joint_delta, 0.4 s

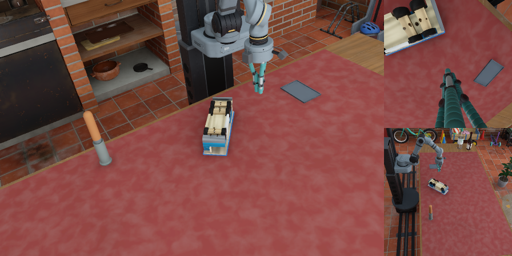R joints 17 -7 14 118 -14 56 81, 508 -97 139, 1 1 -100, -96 28 0, 6. Torso joints 676. Base. Camera 1440 -771 906, -72 29 -63, 46 88 -13

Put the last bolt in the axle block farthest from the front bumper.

R503607468557500470767495 B500500500
